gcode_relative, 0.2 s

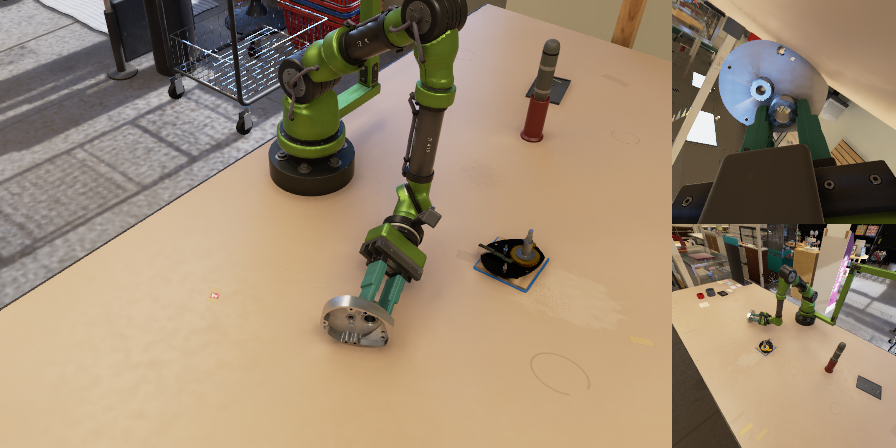R 345 -245 56, 34 -92 -19, 62 37 -69, 27. Camera 749 -820 841, -48 57 -66, 77 64 0

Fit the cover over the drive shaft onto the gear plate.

G91 G1 X0.0 Y0.0 Z2.4 A0.0 B0.0 C0.0 S0.0
